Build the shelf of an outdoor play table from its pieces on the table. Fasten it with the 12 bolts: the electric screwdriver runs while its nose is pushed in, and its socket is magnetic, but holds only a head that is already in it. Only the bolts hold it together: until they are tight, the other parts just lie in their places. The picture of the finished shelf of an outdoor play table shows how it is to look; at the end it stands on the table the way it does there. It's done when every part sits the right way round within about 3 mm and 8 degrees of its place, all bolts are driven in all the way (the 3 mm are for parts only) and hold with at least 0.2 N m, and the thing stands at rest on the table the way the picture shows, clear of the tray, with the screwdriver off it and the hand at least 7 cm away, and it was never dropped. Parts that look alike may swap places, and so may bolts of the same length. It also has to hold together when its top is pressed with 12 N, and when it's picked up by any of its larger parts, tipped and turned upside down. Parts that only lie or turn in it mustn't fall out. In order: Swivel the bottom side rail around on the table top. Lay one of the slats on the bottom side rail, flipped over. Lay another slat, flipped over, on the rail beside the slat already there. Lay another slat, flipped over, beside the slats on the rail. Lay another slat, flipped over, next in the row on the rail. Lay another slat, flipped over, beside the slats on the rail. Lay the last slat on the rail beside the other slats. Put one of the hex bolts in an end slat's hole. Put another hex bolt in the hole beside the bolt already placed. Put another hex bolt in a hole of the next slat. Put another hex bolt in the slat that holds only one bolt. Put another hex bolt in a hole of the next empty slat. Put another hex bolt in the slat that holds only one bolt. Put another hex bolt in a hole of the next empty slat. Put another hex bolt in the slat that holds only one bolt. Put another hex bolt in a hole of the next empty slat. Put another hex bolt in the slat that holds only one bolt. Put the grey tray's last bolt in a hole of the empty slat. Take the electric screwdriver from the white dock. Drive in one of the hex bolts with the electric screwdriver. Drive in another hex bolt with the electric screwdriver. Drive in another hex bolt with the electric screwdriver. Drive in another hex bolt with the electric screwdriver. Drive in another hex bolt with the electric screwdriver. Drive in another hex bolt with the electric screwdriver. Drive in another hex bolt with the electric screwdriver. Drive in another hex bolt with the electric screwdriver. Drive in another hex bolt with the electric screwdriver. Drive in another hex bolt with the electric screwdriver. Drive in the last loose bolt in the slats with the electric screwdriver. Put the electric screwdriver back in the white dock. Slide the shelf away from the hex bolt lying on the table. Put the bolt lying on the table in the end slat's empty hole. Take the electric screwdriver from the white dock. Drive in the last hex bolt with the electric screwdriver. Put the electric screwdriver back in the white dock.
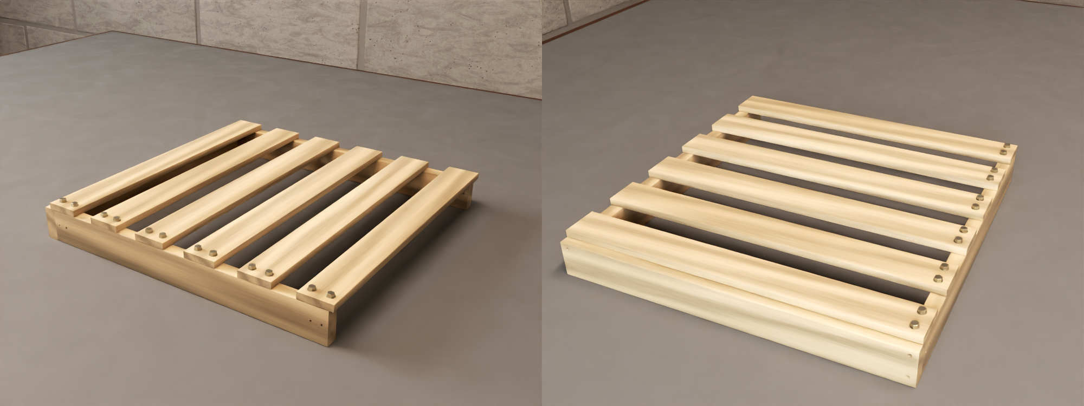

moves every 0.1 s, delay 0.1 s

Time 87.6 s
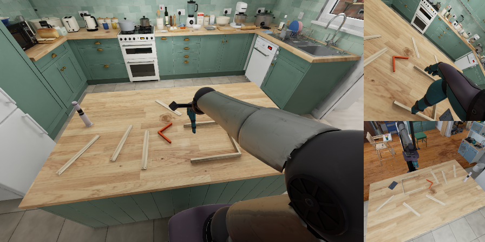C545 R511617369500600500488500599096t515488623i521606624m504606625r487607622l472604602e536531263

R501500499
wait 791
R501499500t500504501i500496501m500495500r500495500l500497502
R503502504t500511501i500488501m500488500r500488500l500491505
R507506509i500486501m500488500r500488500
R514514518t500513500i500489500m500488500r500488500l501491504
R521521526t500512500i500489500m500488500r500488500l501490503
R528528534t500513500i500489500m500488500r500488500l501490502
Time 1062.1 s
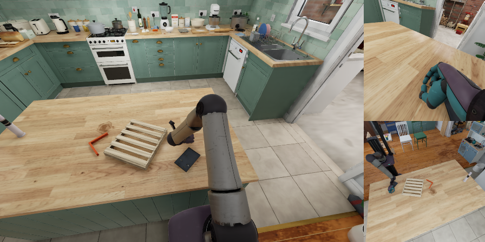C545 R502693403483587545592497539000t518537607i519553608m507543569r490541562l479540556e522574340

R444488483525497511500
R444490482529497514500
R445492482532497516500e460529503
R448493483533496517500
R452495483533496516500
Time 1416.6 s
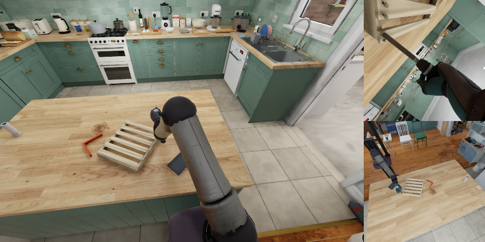C545 R467655426539511591408513537000t535564602i520538567m505537568r491533563l478531560e498568327

hold
hold
hold
Rr499510491
Rm499508487
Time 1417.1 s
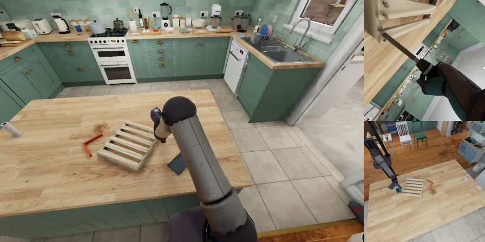C545 R467655426539512591408513537000t535564602i521538567m506537568r491533563l478531560e498569327

Ri501510491r498510491l500509488
R501503498
R501504498
hold
Ri501509491m500508488r499510490
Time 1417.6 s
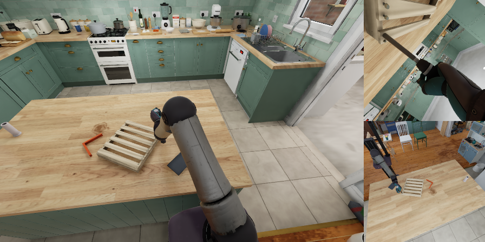C545 R467655426538511592408513537000t535564602i520538568m505537568r490533563l478532561e498569327

hold
Rm501508488
Rl500508488
hold
Re489505497
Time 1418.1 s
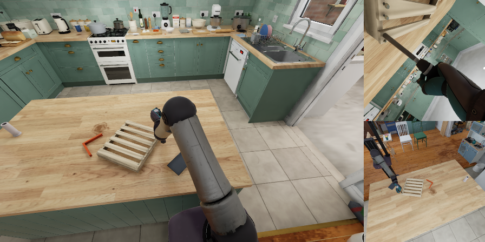C545 R467655426539512591408513537000t535564602i520538568m505537567r490533563l478532560e498569327

R501503499
R501502499501500499500
R501501499
R502501502498500500500
R504502506495500502500i500509491
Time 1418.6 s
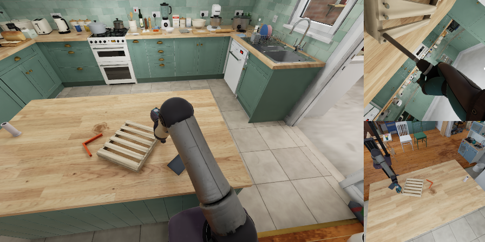C545 R467655426539512592408513537000t535564602i520538568m506537567r490533563l478532560e496568325

R506505512490500504500m500508489
R509509516486500506500l500508487
R510512519483500508500r500510490
R511514521482501508500
R510516520482501508500
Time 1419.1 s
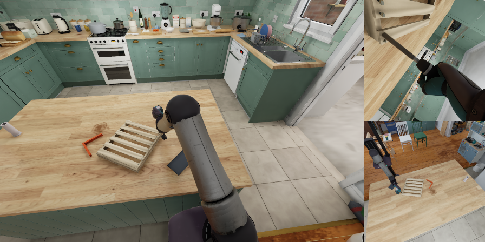C545 R470658433537532587407513534000t535564602i520538568m505537568r491533563l478531560e503568329

R510515519482500508500i501509491r499510490
R509512516485500507500
R508507511489500506500
R504499505
R501491499500500501500
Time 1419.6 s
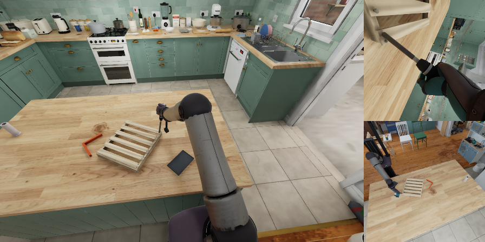C545 R474666440533555576406512532000t535564602i520538568m505537568r491533563l478531560e512572334

R497484491506500498500
R493480482511500496500
R489480473515500494500
R488479468517500492500e472485476
R487481464518500492500i502509490
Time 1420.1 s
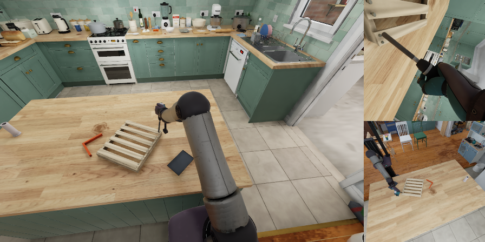C545 R471659434535543583407512534000t535564602i520538568m505537568r491533563l478531560e505566327

R487482463519500492500
R488485464518501492500r498510491
R489488468515501493500
R492491476511501495500l501508488
R495494484508500497500m500509490
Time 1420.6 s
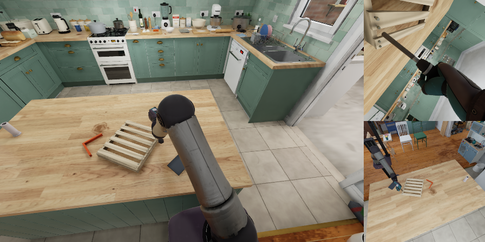C545 R465651420538517591408513536000t535564602i521538567m506537567r491533563l478531560e495562319

Ri501509491
hold
Ri500509491l501508489
Rm500508489
hold
Rl500508489
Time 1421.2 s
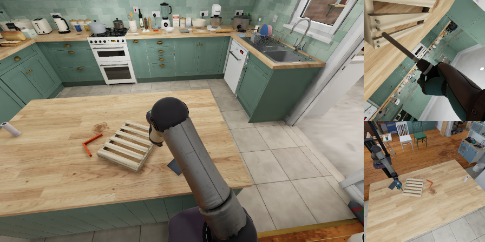C545 R463649416539509592408513537000t535564602i520538567m505537568r491533563l478531560e492563317

hold
hold
Rr499511491
hold
hold
hold
hold
Ri501509490
hold
Rm500508488
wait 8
Rm500509490
hold
Rr499510491
hold
hold
hold
hold
hold
Rm500509490
Rl500508489
hold
hold
hold
hold
hold
hold
Ri502509490
Rr499510490
hold
hold
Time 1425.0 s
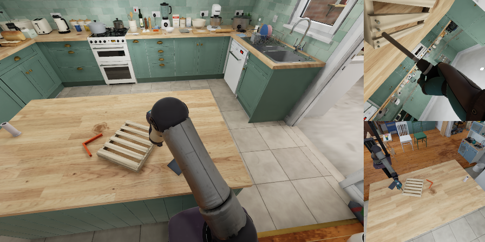C545 R463649416539510592408513537000t535564602i521538567m506537568r491533563l478531560e492563317

hold
Ri501509490
hold
Ri500509490
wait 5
Rr498510491
hold
Rl500508488
Rm499508489
hold
hold
hold
Rr499510491
Rm500508489
R500500498499500500500
R500502498
R500503498
R501503499499500500500
hold
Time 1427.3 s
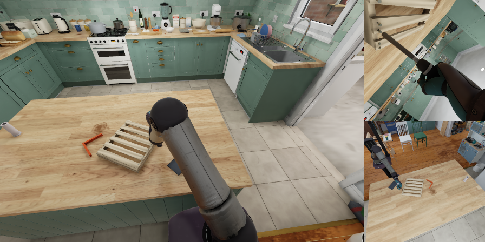C545 R463650416539510592408514537000t535564602i520538567m505537568r491533563l478531560e492563317

Ri501509490m501508489
hold
Rr499511491
hold
hold
hold
hold
hold
Rm500509490
hold
hold
hold
Rm499508489
hold
Rr499510491
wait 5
Rm500508489
hold
hold
R500499500
hold
hold
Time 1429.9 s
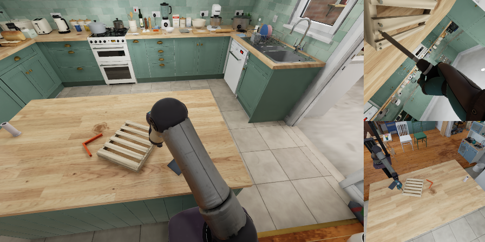C545 R463651416539510592408514537000t535564602i520538567m505537568r491533563l478531560e491564318

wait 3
Rm501508489
hold
hold
R502501500
R502503500m500509490
R502504500
R501503499
R501503499r499510490l501508488
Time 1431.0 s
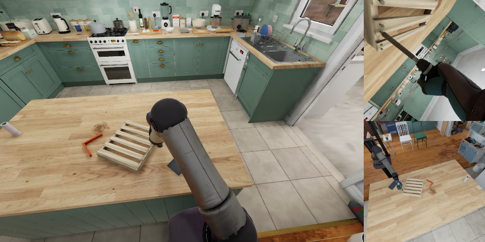C545 R463652416539510592408514537000t535564602i520538567m506536567r491533563l478531560e491564318

R501504499m499509490
R501504499
Rl500508488
R501503499m500509491l499510487
R501504500
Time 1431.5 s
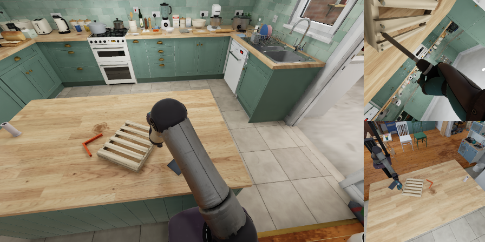C545 R463653417539511592408514537000t535564602i520538567m505536567r491533563l478531560e491565319

hold
hold
R501503498
R500503498
R501504498
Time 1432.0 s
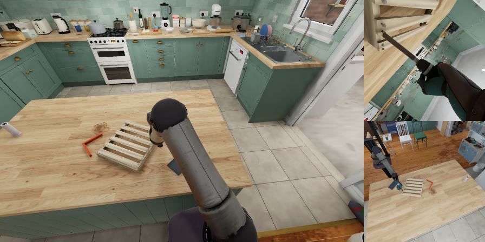C545 R463653417539511592408514537000t535564602i520538567m505537568r491533563l478531560e491565319

Ri502509490r498510491
hold
hold
hold
R501503499m500508489
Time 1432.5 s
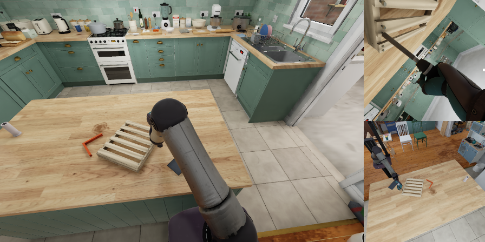C545 R463653417538512592408514537000t535564602i521538567m505537568r490533563l478531560e491565319

Ri501509491
R501504499r499511491
hold
hold
hold
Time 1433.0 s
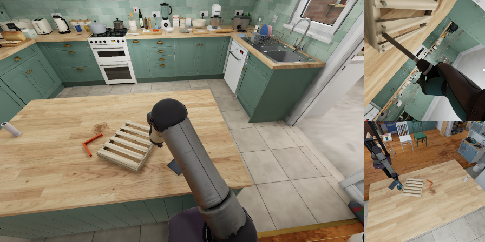C545 R463654417538512592408514537000t535564602i520538567m505537568r490533563l478531560e491565319

Ri500509491
R502504499
hold
hold
hold
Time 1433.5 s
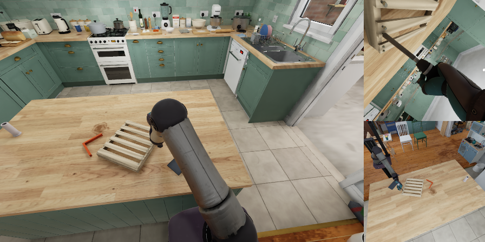C545 R463654417538512592408514537000t535564602i520538567m505537568r490533563l478531560e491565320

hold
R501503499
R501504499r499511491
hold
hold
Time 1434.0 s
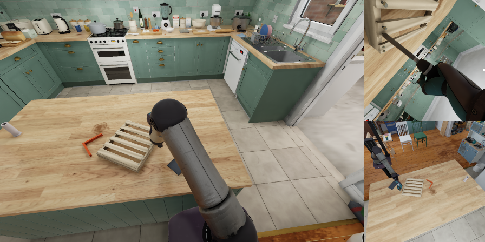C545 R463654417538512592408514537000t535564602i520538567m505537568r491533563l478531560e491565320

hold
hold
Ri501509491
hold
hold
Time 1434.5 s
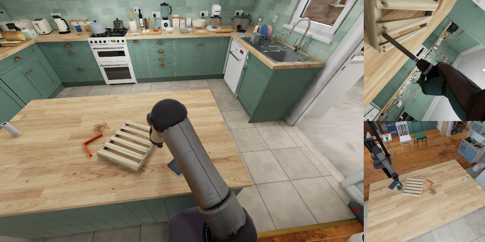C545 R463654417538512592408514537000t535564602i520538567m505537568r491533563l478531560e491566320

R502504499
hold
hold
hold
Ri502509490m501508489
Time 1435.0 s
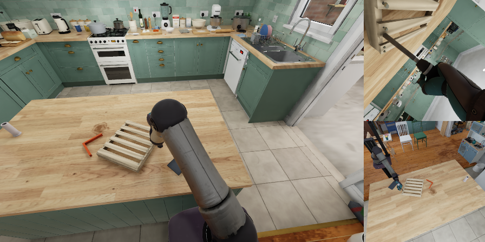C545 R463655417538512592408514537000t535564602i520538567m505537568r491533563l478531560e491566320

Rl500510488
hold
hold
R501503499m500509490
Rr499510491
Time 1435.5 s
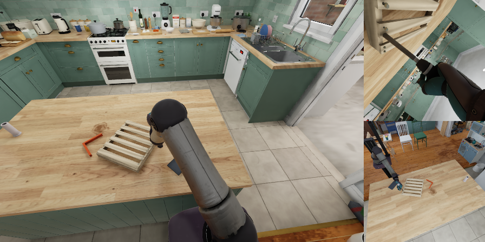C545 R463655417538512592408514537000t535564602i521538567m506536567r491533563l478532560e491566320

Ri501509491
hold
hold
Ri500509490m499509491
hold
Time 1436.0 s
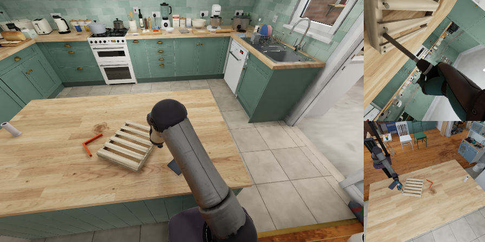C545 R463655417538512592408514537000t535564602i520538567m506536567r491533563l478532560e491566320

R502503499
R502504499l500510487
hold
hold
hold
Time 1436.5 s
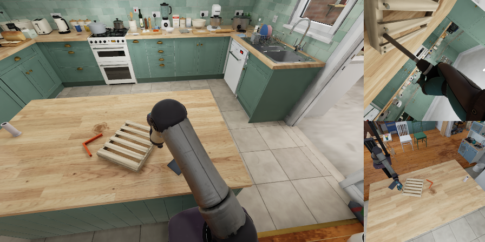C545 R463655417538512592408514537000t535564602i520538567m505537568r491533563l478532560e491566320

hold
Ri501509490
hold
Rl499510487
Rr499510490e489506497
R502502498
R501501498
R502501500500501501500
R504501503497501502500m501509490
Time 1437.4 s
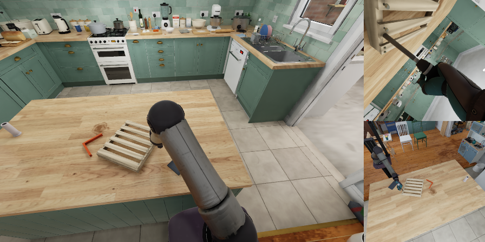C545 R463655417538512592408514537000t535564602i520538567m505537568r491533563l478532560e489566319

R506504509493501504500i502509490
R508507514488500506500
R509511518484500508500
R510514521482500508500
R511516521482501509500
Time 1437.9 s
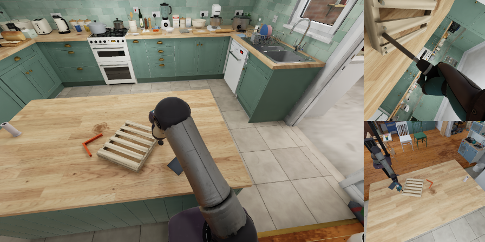C545 R466658423537530588407513535000t535564602i521538567m506537568r491533563l478532560e497564322

R511516520482501509500i501509490m500509490
R510513517484501508500
R508510513487500506500m499509490
R504503508492500504500
R502495503498500502500i500509490
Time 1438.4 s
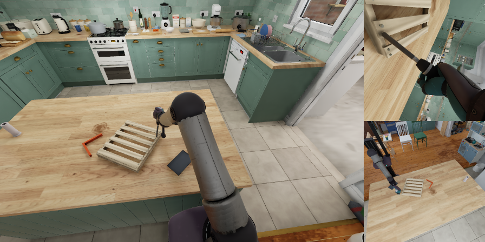C545 R469665430533555577406512532000t535564602i520538567m505537568r491533563l478532560e506566329

R499486495504500499500
R497481488509500497500
R493479481514500494500
R491479476517500493500e474491477
R490480472519500492500
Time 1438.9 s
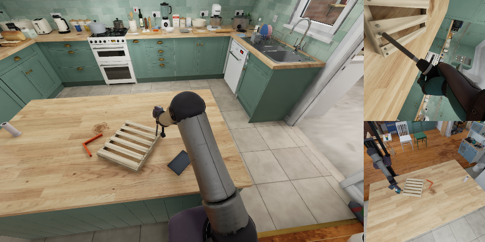C545 R469660427535545582406512533000t535564602i520538567m505537568r491533563l478532560e501564323

R490482470519501492500
R490484470518501492500
R490486473517501493500
R493490479513500494500
R496494485509500496500
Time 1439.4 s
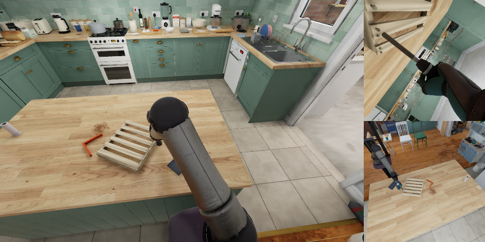C545 R463650415538516591408513537000t535564602i520538567m505537567r491533563l478532560e489561314

R499496491
Rm500509491r499510491
hold
Ri501508490
R500499499500500500500
hold
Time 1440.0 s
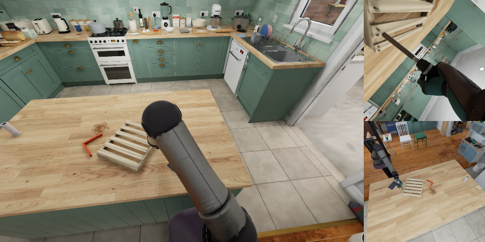C545 R462649412539510592408513538000t535564602i520538567m505537567r491533563l478532560e488562312

Rl500510487
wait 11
Rl499510488
hold
hold
hold
hold
Rr498511492
hold
hold
hold
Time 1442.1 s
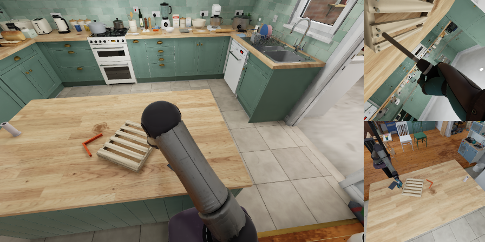C545 R462649412539509592408513538000t535564602i520538567m505537567r491533563l478532560e487562312

Rr499510491l500510488
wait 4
R502500500499500501500m501509490
R501502501
R501503501498500501500
R501503500m500509491
hold
hold
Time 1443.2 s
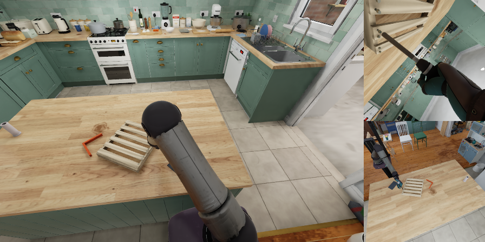C545 R462651412539511591408513537000t535564602i520538567m506537567r491533563l478532560e487563313

R501499499r499510491
Rm499509491
hold
hold
hold
Rl499510488
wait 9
Rm500510492
hold
hold
Rm500509491l500510488
hold
Rr499510490
R501500499m500508490
R501502499
R501503499
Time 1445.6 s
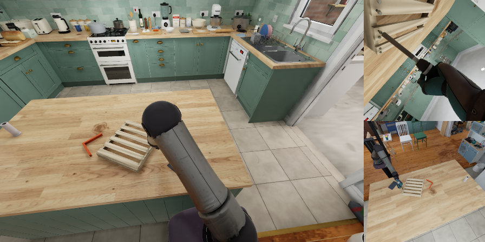C545 R462651412539511591408513537000t535564602i520538567m505538568r491533562l478532560e487563313

R501503499m500508490r499510491
R502503499
R502503499
R502504499m500508490
hold
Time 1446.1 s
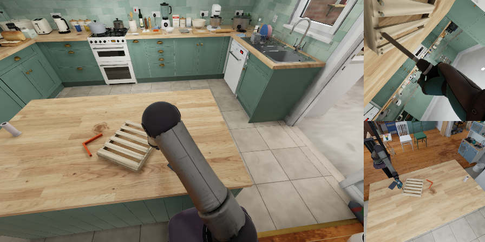C545 R462652413539512591408513537000t535564602i520538567m505537568r491533562l478532560e487564314

R501503500
Rm500508490
R502503500
R502503499l499510488
Rm500509490
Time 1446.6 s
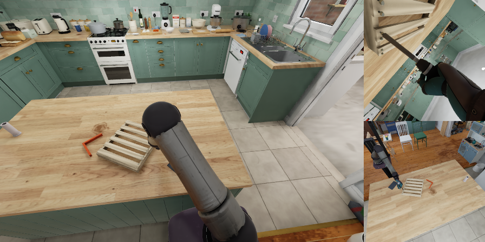C545 R462653413539512591408513537000t535564602i520538567m506537567r491533563l478532560e487564315

R500504497
hold
hold
Rm500509491
hold
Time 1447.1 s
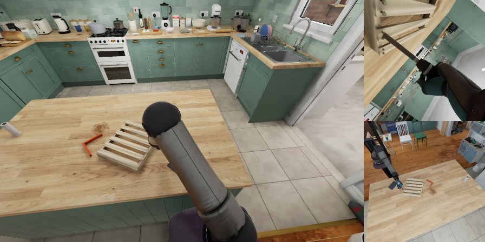C545 R462653413538512592408514537000t535564602i520538567m506536567r491533562l478532560e487564315

hold
R501503499
hold
Rl500510488
hold
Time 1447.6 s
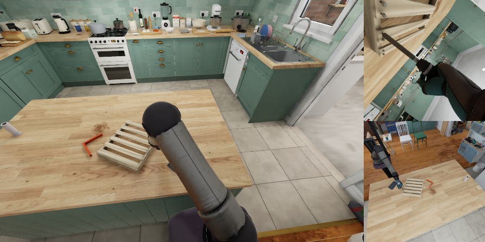C545 R462653413538513591408514537000t535564602i520538567m506537567r491533563l478532560e487564315

R501503499r499511492
hold
hold
R501503499
hold
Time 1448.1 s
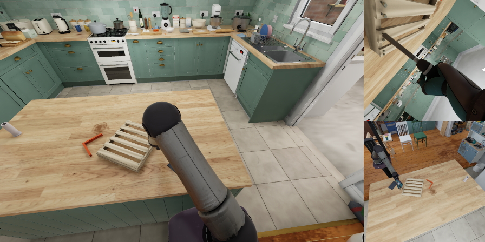C545 R462654414538513591408514537000t535564602i520538567m506537567r491533563l478532560e487564315

R502504499m499509492
hold
R502503498r498510491
Rm500509491
R501503499
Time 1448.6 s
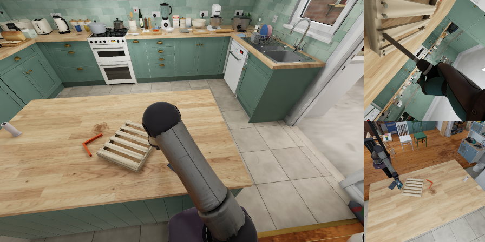C545 R462654413538513591408514537000t535564602i520538567m505537568r490533563l478532560e487565315

Rr499510491
R501504499
hold
hold
hold
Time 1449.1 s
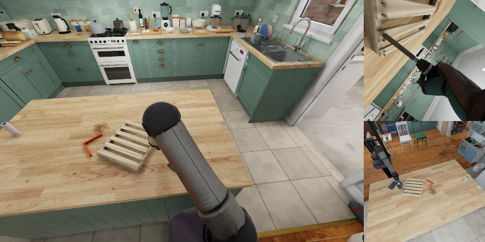C545 R462654414538513591408514537000t535564602i520538567m505537568r490533563l478532560e487565315

hold
hold
Rm500508490
R502504498
hold
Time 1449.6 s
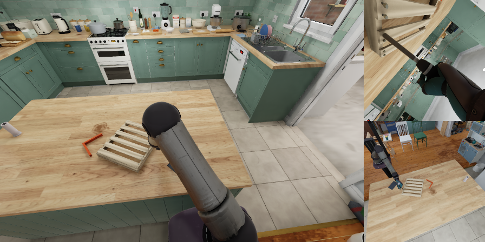C545 R462654414538513591408514537000t535564602i520538567m505537568r490533563l478532560e487565315

Rm501508490
R501503499
Rr500510491
R501504499m500509490
Ri501509490
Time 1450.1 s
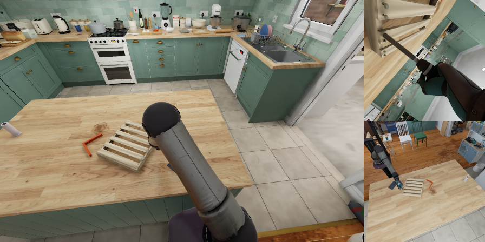C545 R462654414538513591408514537000t535564602i520538567m506537567r491533563l478532560e487565315

hold
Rr499510491
hold
hold
hold
